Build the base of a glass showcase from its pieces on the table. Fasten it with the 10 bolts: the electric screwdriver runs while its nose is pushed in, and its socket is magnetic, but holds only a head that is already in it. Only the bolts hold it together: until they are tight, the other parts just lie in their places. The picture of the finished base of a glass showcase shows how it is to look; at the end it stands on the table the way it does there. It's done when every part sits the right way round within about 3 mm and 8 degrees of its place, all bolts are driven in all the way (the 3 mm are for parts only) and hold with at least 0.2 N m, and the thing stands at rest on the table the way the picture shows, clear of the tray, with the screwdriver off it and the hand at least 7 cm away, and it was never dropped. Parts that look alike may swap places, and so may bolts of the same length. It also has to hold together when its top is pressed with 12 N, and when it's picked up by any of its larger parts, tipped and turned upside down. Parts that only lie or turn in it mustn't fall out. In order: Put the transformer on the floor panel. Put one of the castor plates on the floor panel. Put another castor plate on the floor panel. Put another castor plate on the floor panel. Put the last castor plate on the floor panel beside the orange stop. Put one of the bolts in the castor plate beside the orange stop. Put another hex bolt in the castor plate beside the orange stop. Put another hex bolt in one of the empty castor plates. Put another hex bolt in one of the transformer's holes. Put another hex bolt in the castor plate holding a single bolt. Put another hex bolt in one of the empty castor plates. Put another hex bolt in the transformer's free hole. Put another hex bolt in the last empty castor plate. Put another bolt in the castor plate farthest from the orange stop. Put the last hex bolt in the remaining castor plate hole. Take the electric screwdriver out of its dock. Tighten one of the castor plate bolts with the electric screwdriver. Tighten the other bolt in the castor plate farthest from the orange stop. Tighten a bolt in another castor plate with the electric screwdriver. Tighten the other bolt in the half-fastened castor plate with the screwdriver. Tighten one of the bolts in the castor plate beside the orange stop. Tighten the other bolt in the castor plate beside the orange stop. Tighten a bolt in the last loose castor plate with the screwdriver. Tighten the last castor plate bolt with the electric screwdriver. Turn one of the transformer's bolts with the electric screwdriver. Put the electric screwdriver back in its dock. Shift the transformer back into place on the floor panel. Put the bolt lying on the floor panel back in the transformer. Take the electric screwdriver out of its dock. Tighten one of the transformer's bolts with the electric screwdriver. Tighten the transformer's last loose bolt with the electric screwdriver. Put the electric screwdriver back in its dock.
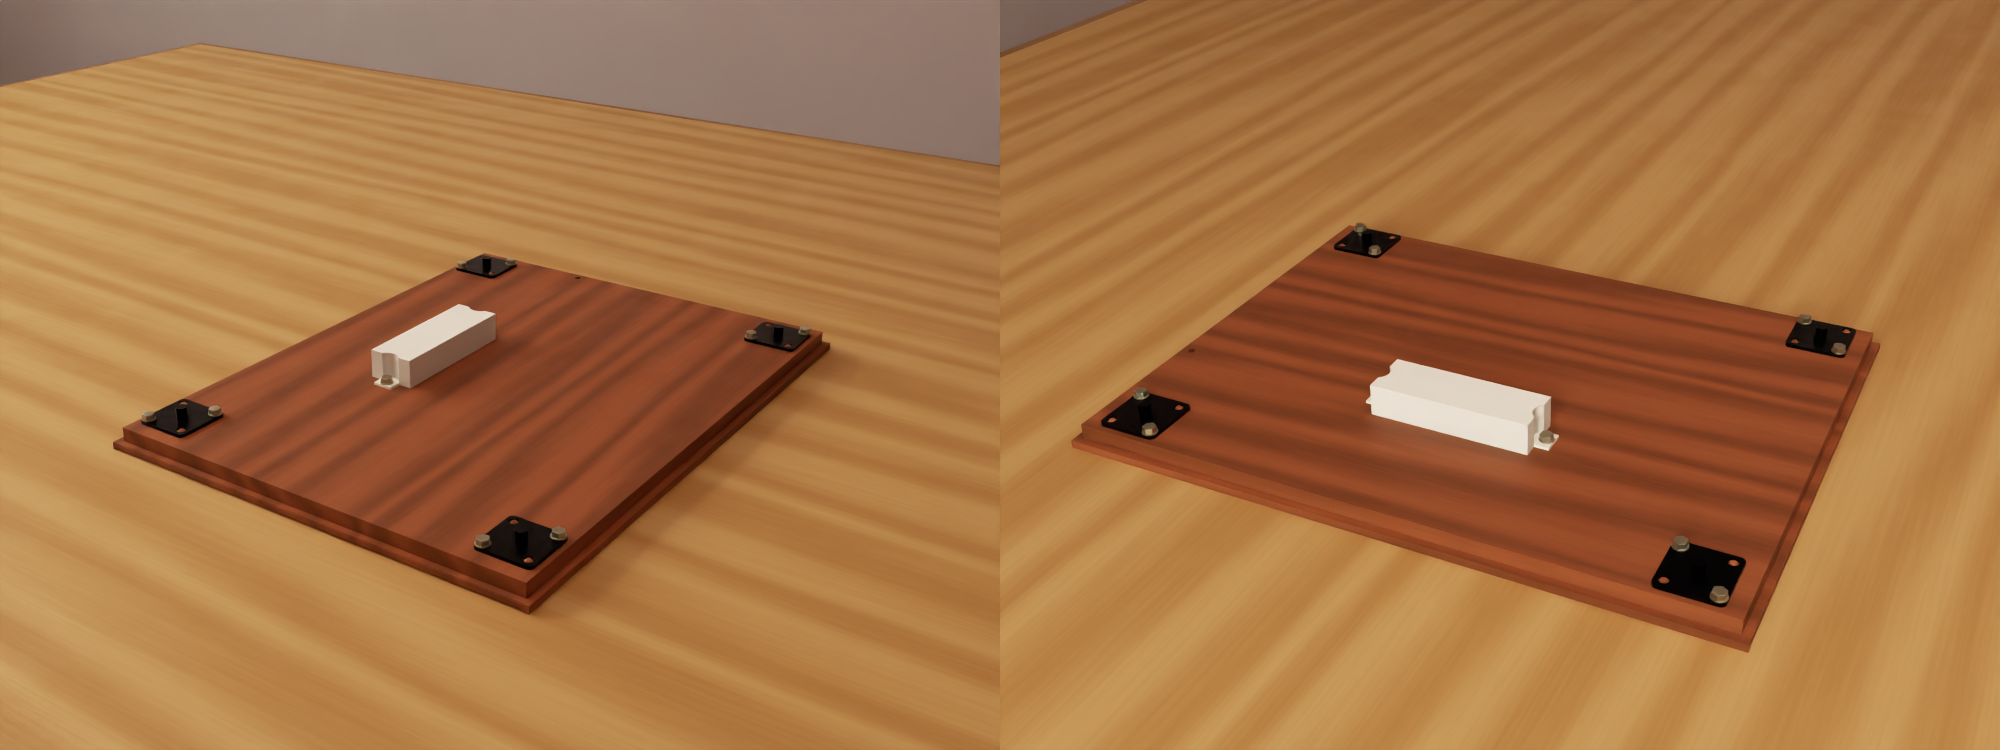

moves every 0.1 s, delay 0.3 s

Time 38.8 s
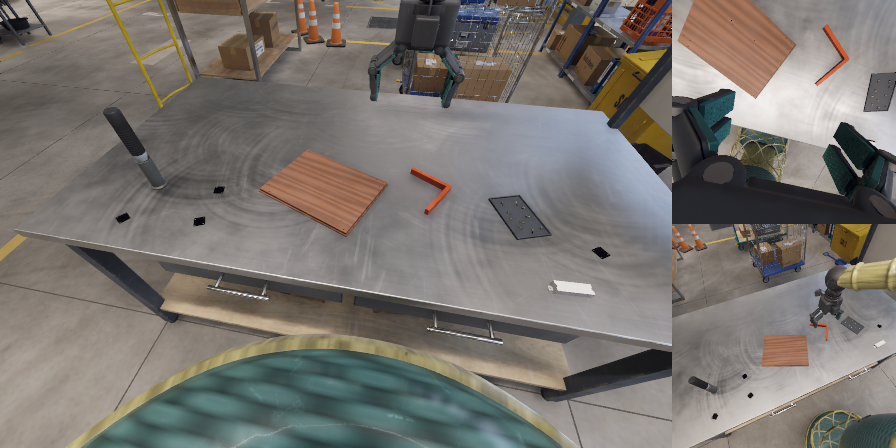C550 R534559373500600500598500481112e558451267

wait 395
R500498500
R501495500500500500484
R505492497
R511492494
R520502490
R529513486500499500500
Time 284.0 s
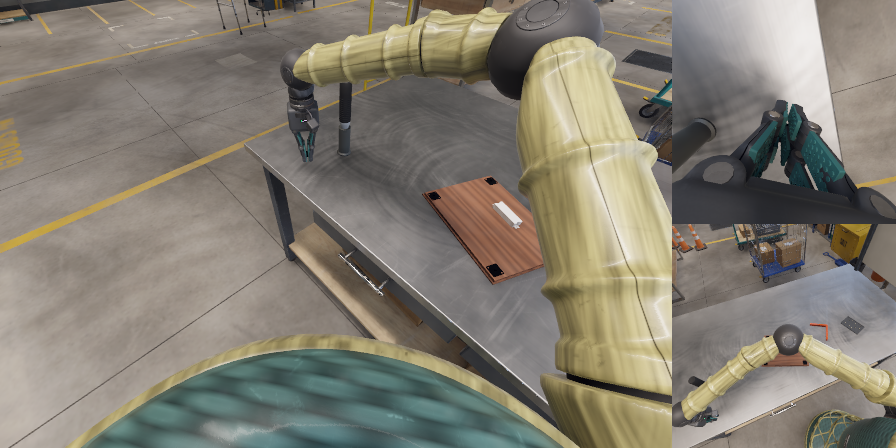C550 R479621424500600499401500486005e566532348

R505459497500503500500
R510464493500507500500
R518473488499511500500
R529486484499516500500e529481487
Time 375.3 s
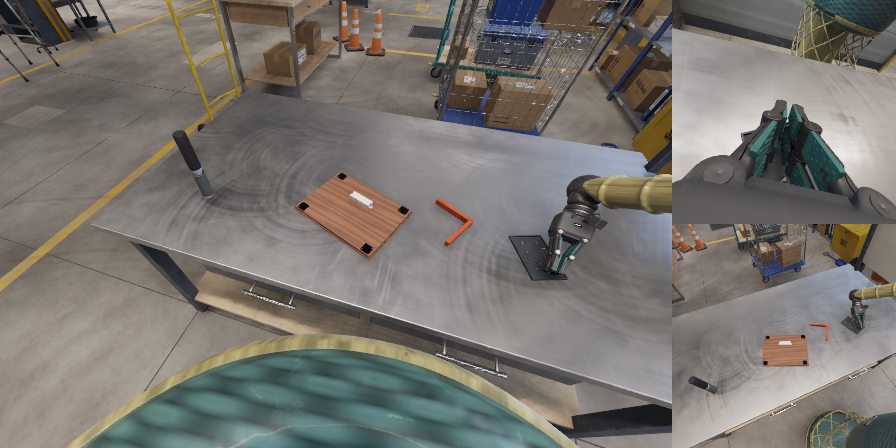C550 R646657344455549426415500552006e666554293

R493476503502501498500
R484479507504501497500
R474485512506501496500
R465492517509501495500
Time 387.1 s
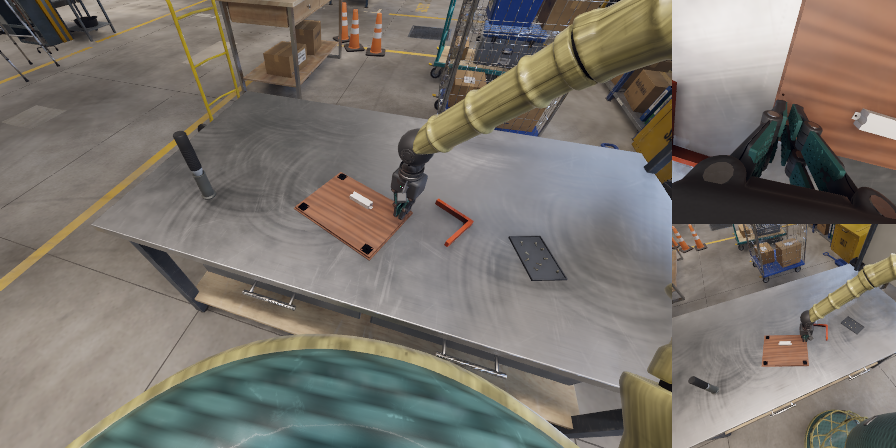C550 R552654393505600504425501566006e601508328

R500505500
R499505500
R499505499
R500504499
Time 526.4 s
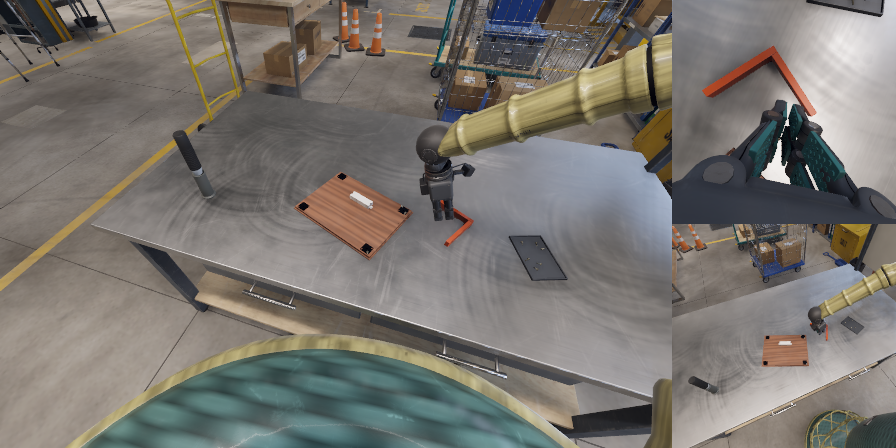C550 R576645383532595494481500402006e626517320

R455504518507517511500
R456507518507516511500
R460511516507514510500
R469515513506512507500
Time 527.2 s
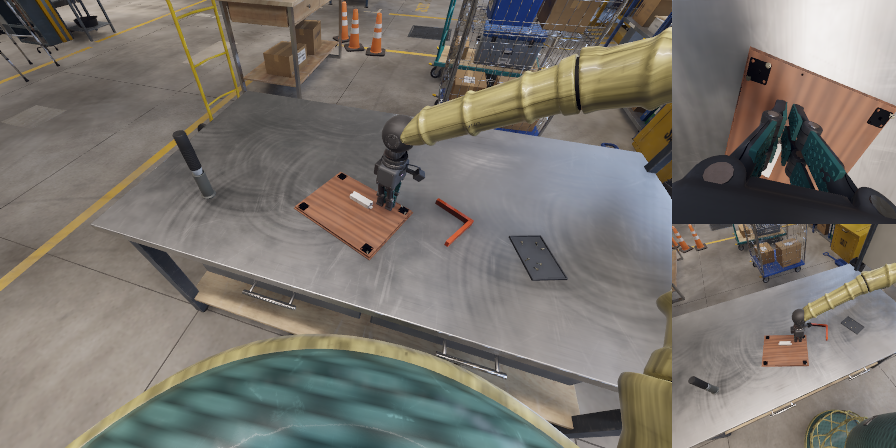C550 R538650398499600501438500421006e616527331

hold
hold
R500500500
hold
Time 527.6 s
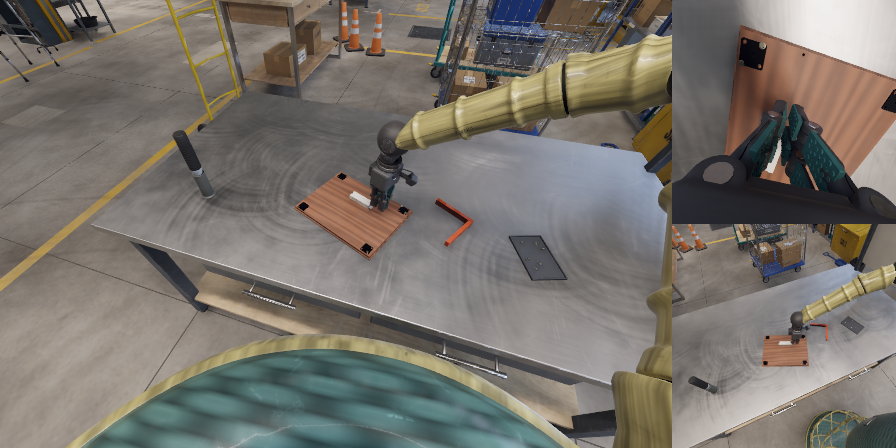C550 R535653399496600503435500424006e614529333

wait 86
R499501501
R498502501
R498504501
R499506501
R499507500
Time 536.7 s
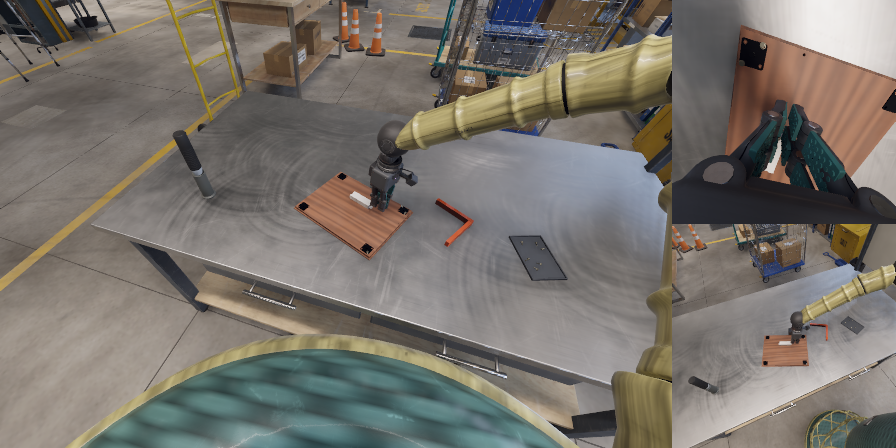C550 R535653399496600504435500424006e614529333

R499505500
R499504500
hold
R499501500
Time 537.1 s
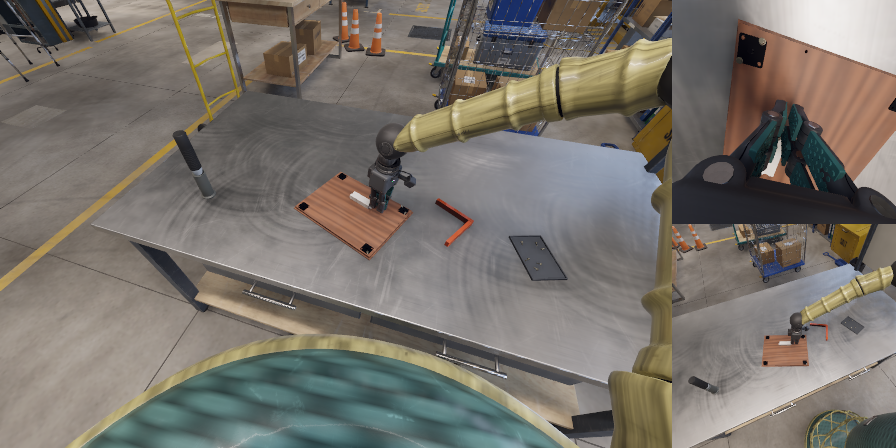C550 R535655400496600503435500424006e613530334

R499501501
R499502500
R499503500
R500503499
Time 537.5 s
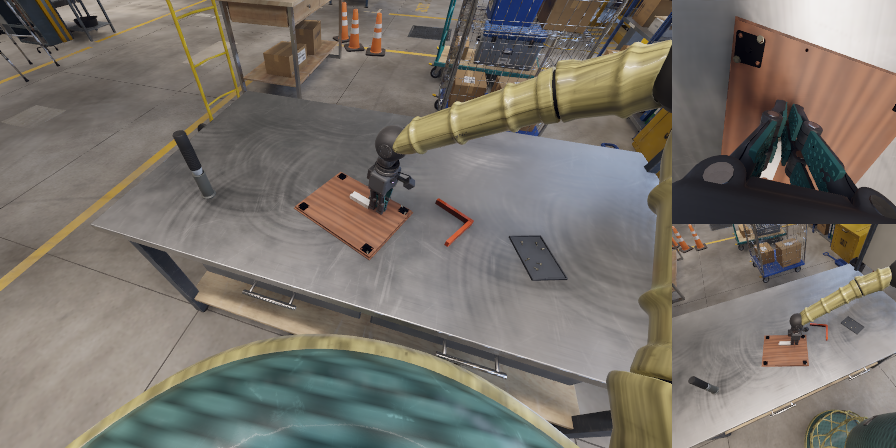C550 R534657400496600503435500424006e613531334

R500502500
R500502500
hold
hold
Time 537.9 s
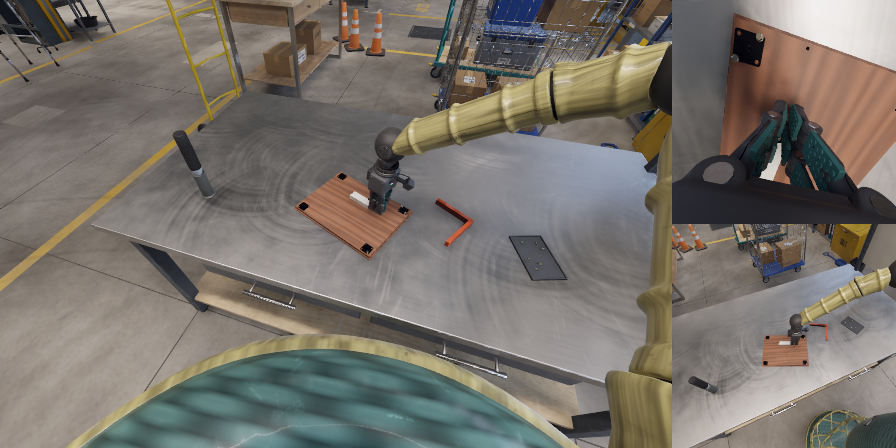C550 R534658400496600504435500424006e613531335

R499500499
hold
hold
R500500500
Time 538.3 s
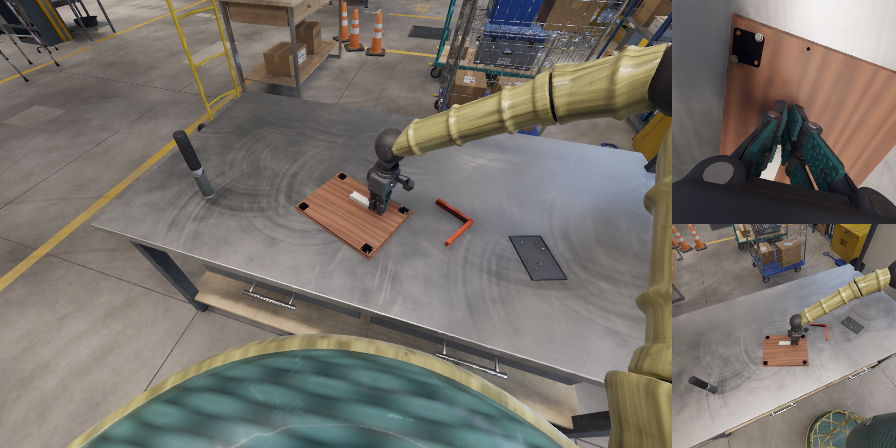C550 R534658400496600503435500424006e613532335

hold
hold
hold
hold
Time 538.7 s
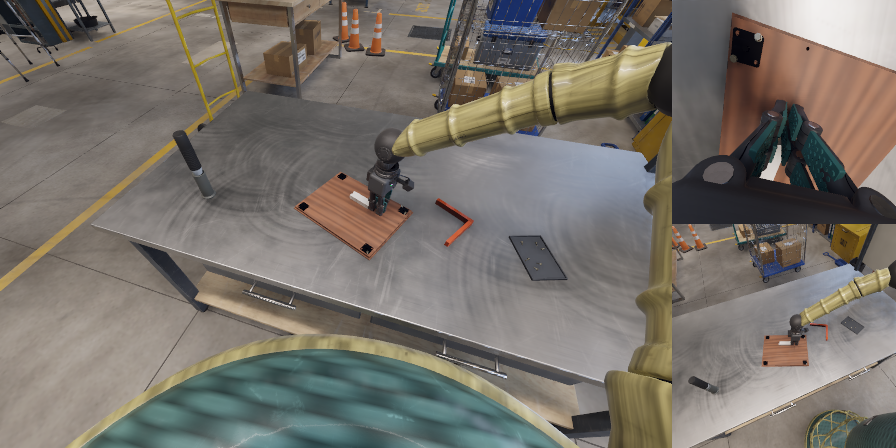C550 R534658400496600504435500424006e613532335

hold
hold
hold
hold
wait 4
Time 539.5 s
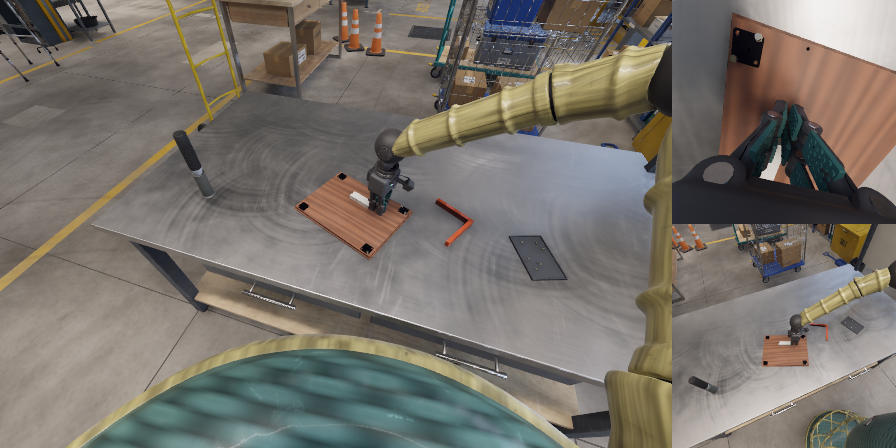C550 R534658400496600503435500424006e613532335

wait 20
R499500500500500501514
R499500500500500501507
R500500500500500500500
hold
hold
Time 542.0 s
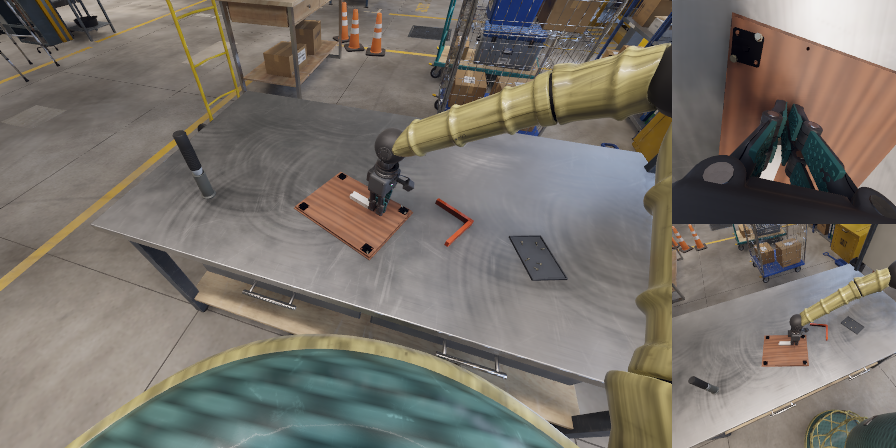C550 R534658400496600503435500424011e613532335

R500499499
R501499499
hold
hold
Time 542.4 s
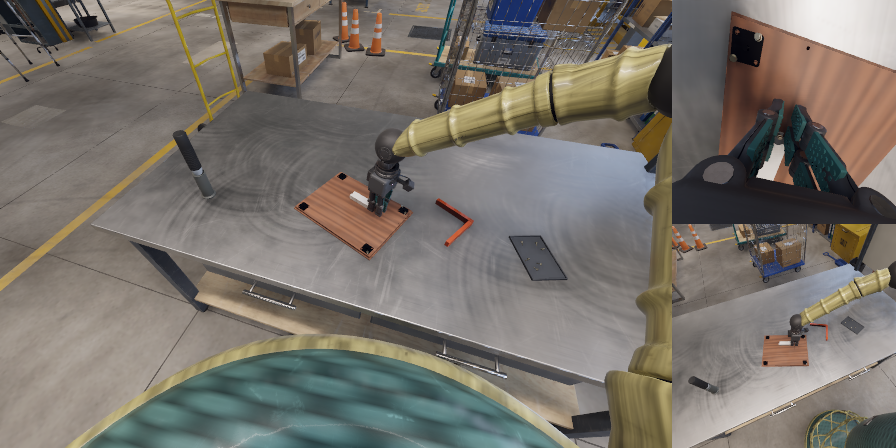C550 R534658400496600503435500424013e613532335

hold
hold
hold
hold
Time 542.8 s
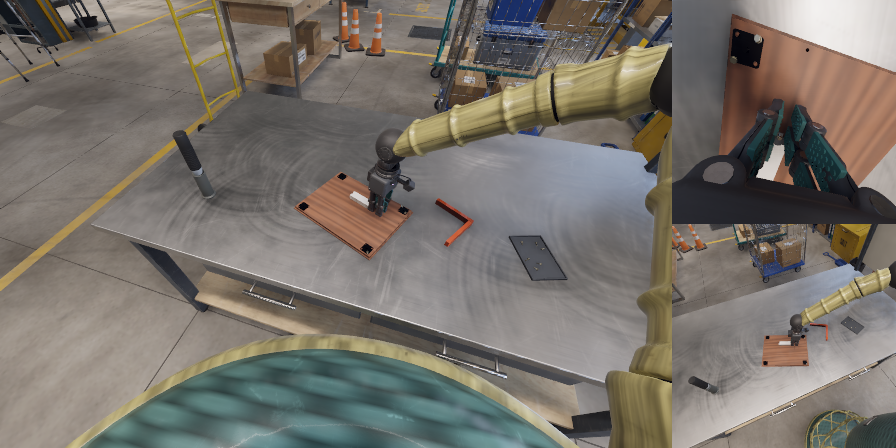C550 R534658399496600503435500424013e613532335

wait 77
R500497500
R501494500
R503488499499500499500
R506484499498500498503
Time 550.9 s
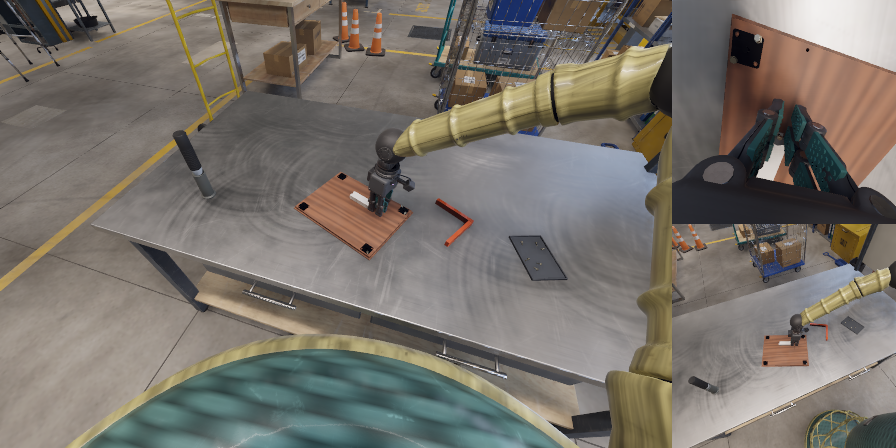C550 R534658400496600503435500424013e613532335

R514483497496500495500
R523485494493501491500
R532489491489501487496
R538493489486502485500
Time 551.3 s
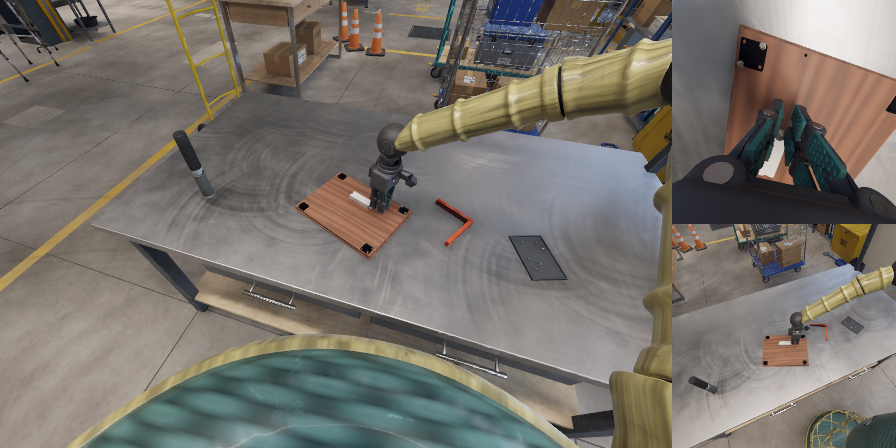C550 R536654399497600502435500424013e614529333

R543496488485503484500
R546497487485504483500
R548497486484505483500
R548497486484507484500
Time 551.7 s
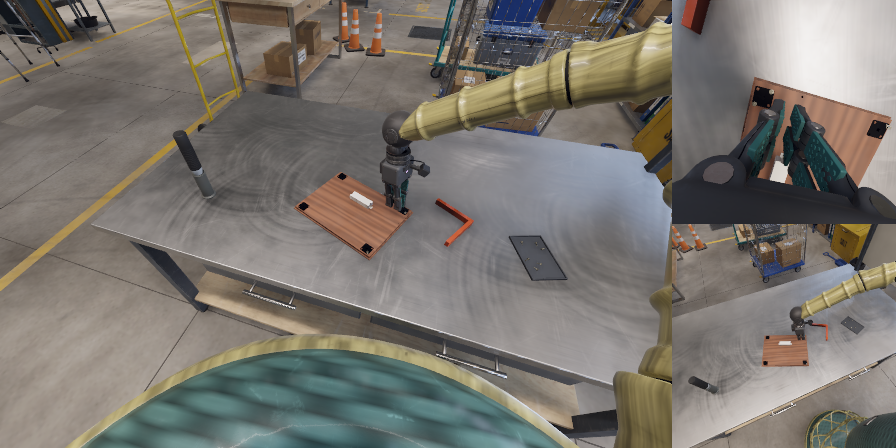C550 R549649396514598488434500425012e613526332

R548498487484509485500
R548499488484511485500
R548499488485512487500
R547499488485514489500
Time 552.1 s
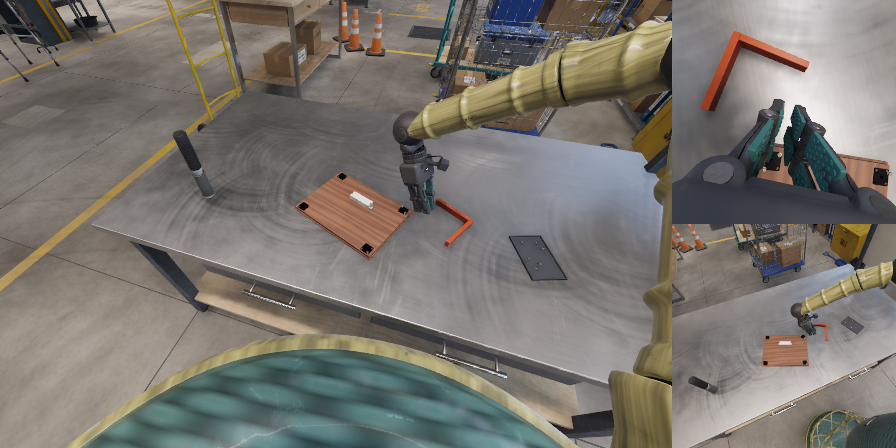C550 R569647390533588465428499430012e610526334

R549499487486516491500
R548501487488518492500
R549501487489519494500
R549501487490520496500
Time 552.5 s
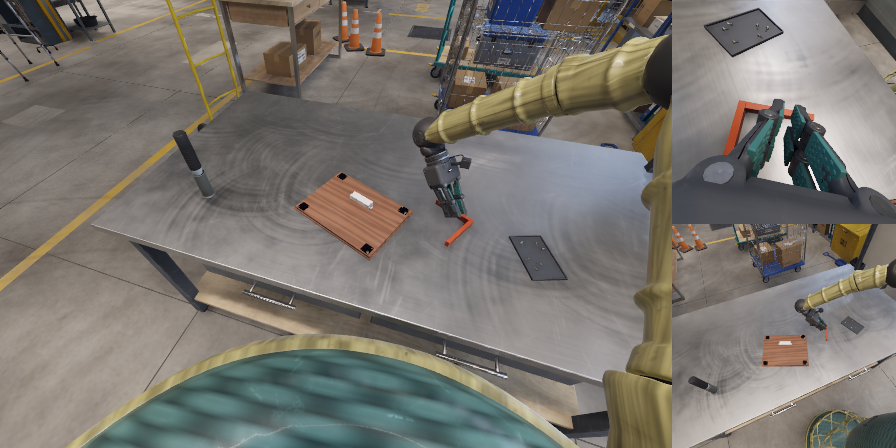C550 R590647385538570440416499445012e611531336

R551500487492521497500e526517491
R551500488494521498500
R548503487496521499500
R542508487498519500500
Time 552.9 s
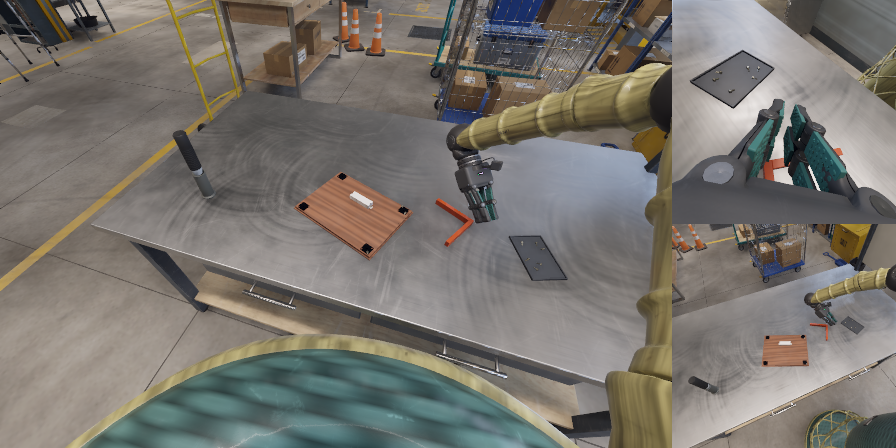C550 R611647379524556421404499471012e620539334

R533512490499515500500
R523514493499510499500
R512510496499506499500
R505506498
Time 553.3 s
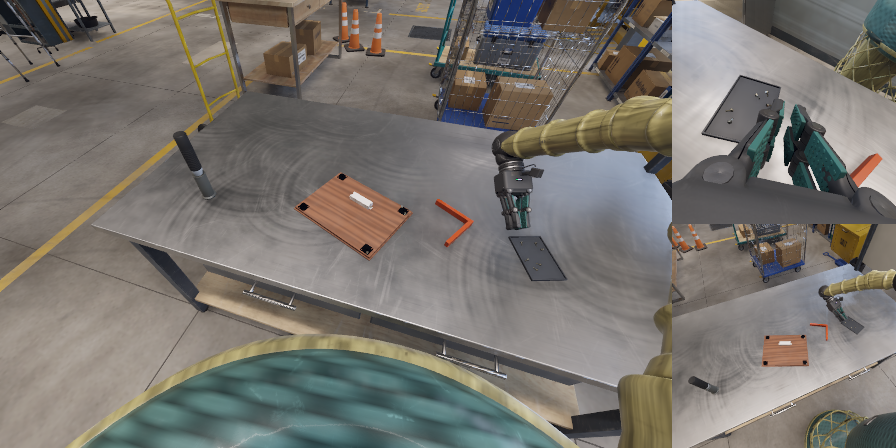C550 R632649374498551414400499502012e632547328

hold
hold
hold
hold
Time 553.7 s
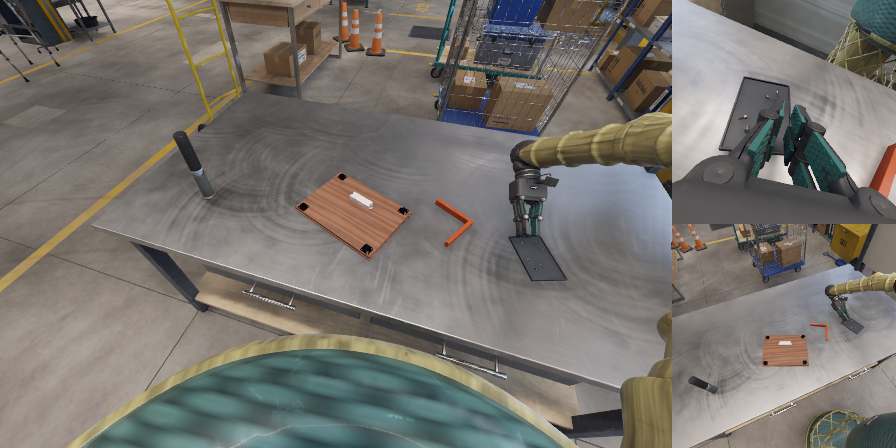C550 R638654372489550414401500513012e636552326

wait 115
R499500499
R499502498
R500503496
R501505495
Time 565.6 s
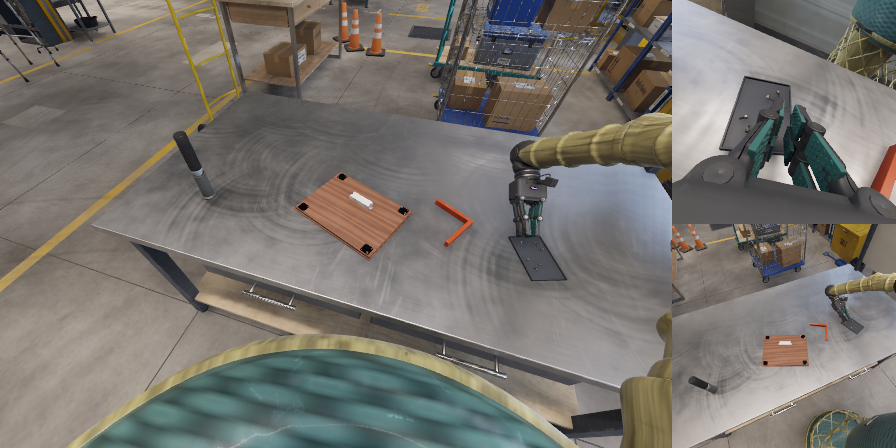C550 R638654372489550414401500512012e636552326

R500506496
R500506497
R500505498
R500504499501501501500
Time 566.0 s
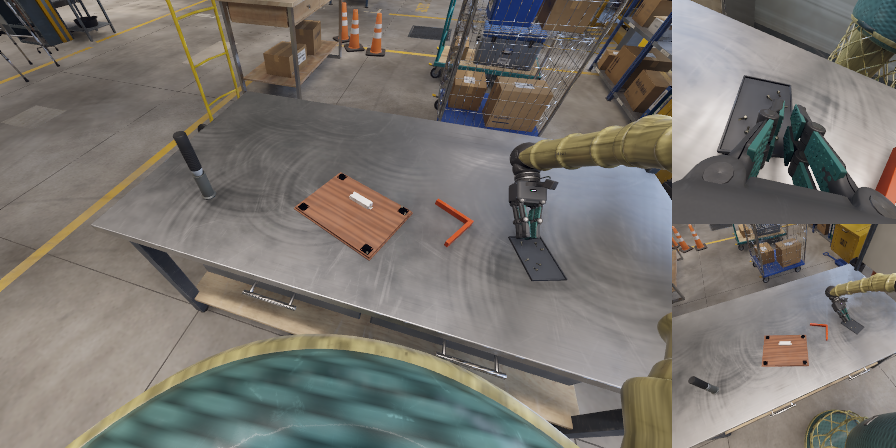C550 R639655371489550414401500512012e637553326

hold
R500500500500500500500
hold
hold
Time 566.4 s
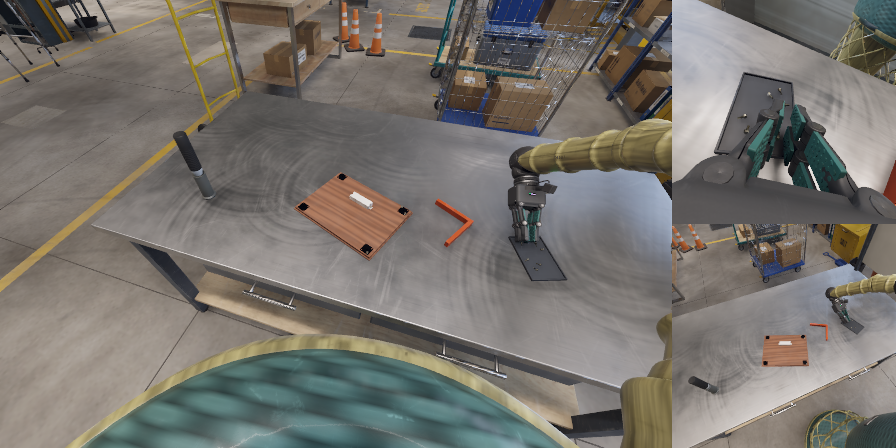C550 R639658370489550414401499513012e638554325

hold
hold
hold
hold
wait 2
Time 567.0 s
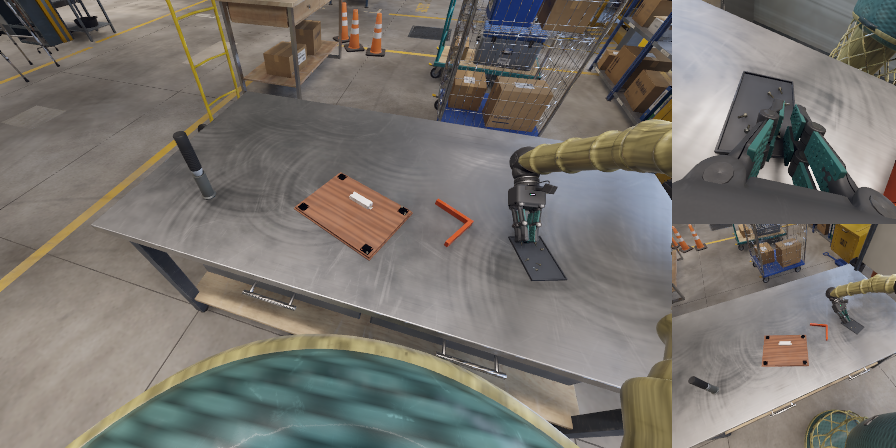C550 R639658370489550414401499513012e638554325

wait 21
R499500500500500500488
hold
hold
hold
hold
hold
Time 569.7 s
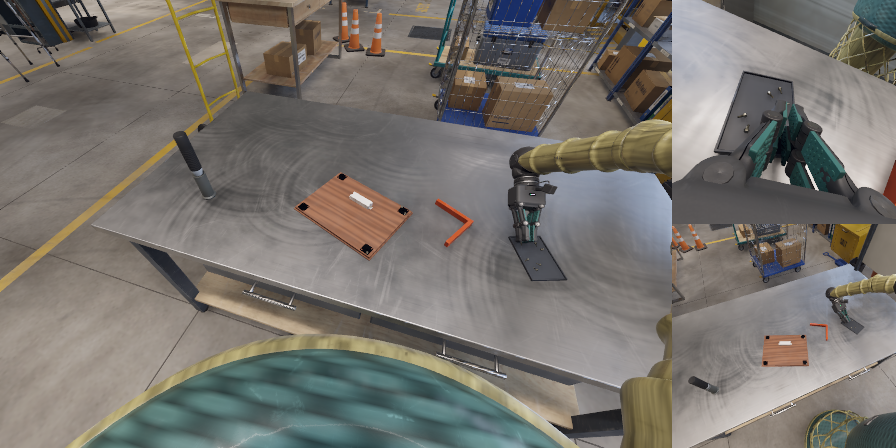C550 R639658370489550414401499513006e638554326

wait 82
R500499499
R500497499
R500493499
R499486500
R497479500501500500500
R493476499504500499500
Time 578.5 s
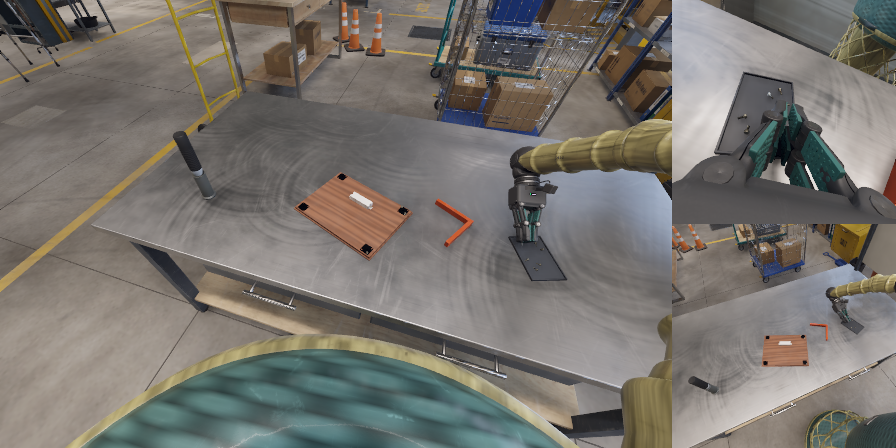C550 R639657370489550414401499513005e638554325

R487478496509499499500
R479484494515498498500
R472490493521496498500e511456472
R464495494525493499500
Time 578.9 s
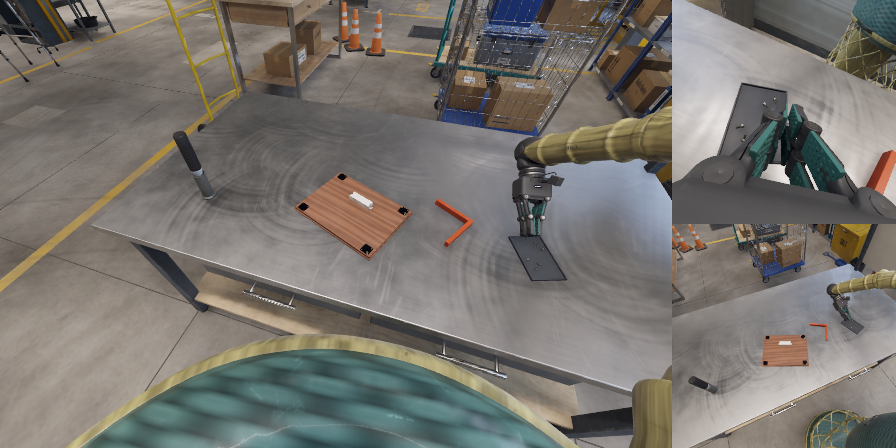C550 R637649369489554417401500513005e639547322

R460497494527489500500
R460499494526485501500
R461499494524481502500
R462500495521478504500
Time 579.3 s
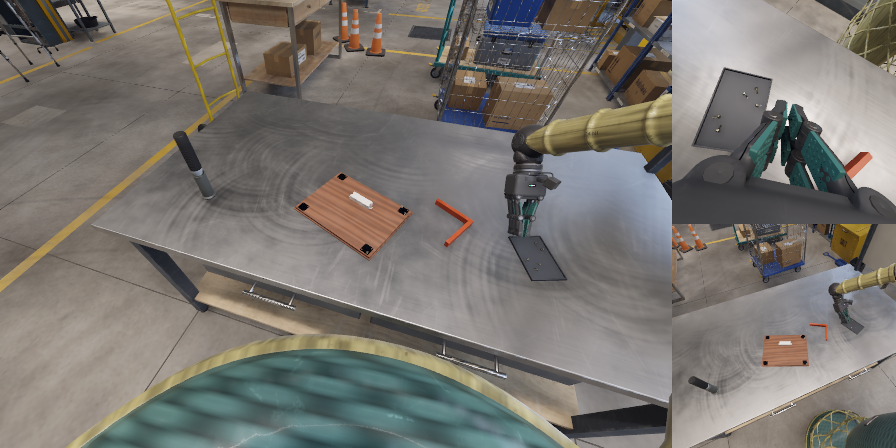C550 R624646367498578437400500503005e644529311

R463501496519476505500
R465501497516475506500
R466500498513473507500
R466501500510472507500
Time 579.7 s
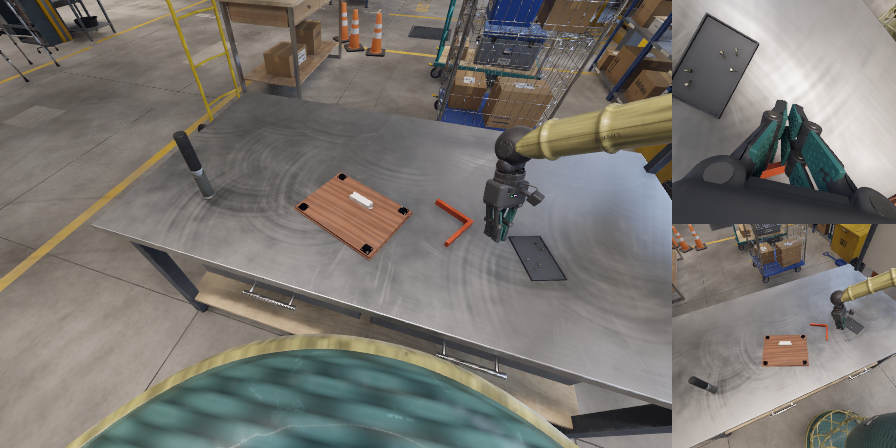C550 R607646364509594468404500473005e646517301

R465501501509471507500
R465501502507471507500
R465501503505471507500
R465502504504470506500
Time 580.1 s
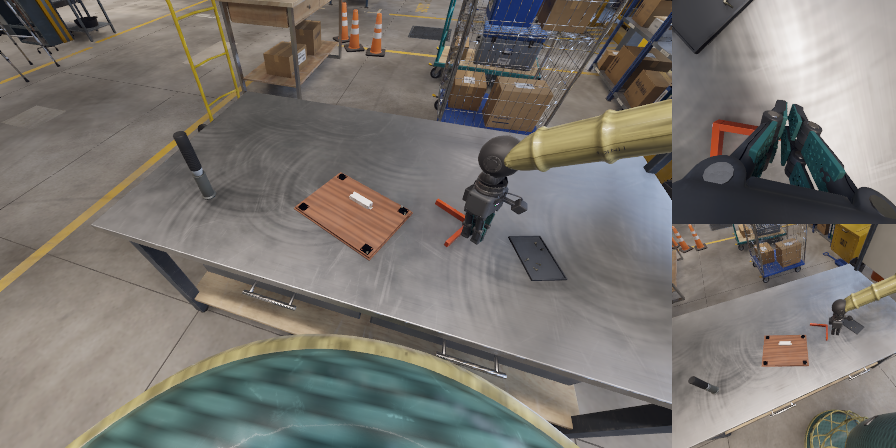C550 R592646364508599490423499437005e648514297

R464502505503470506500
R463501505502470505500
R463502505501469505500
R463502506500469504500
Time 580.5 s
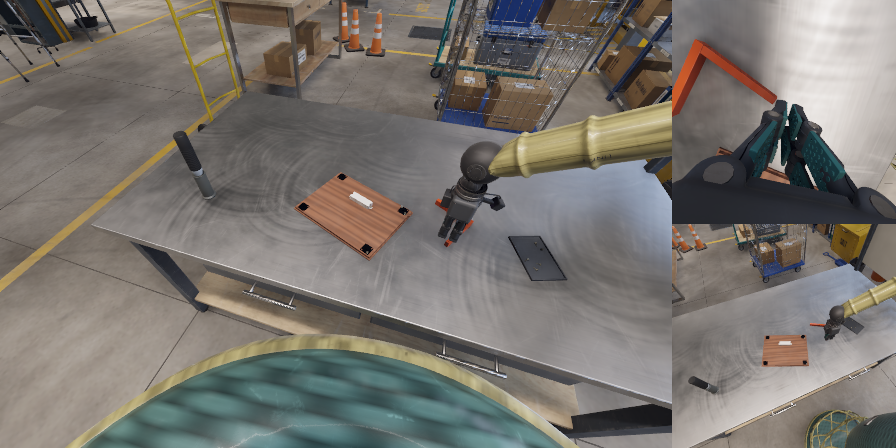C550 R576647365501600499458500409005e648517299

R462503506500470504500
R460502507500470503500
R459501507500470502500
R458501506499469502500
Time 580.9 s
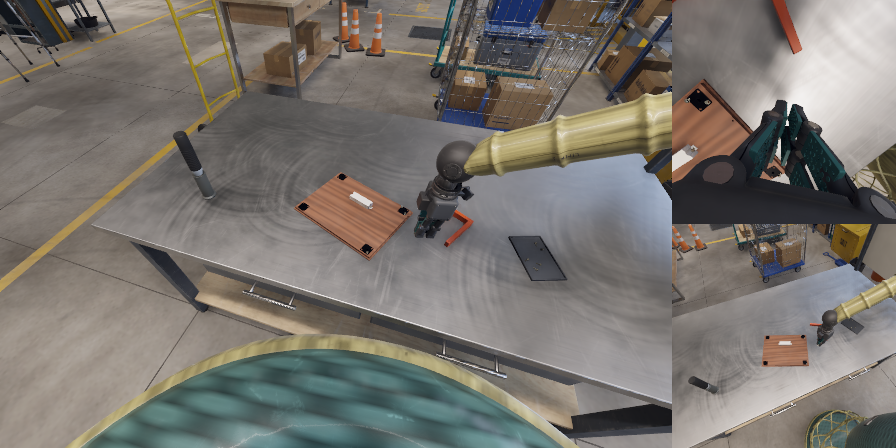C550 R560647367494600499503500400005e644522306

R458502505499470502500
R461506505500472501500
R466510504500476501500
R474514502500481501500
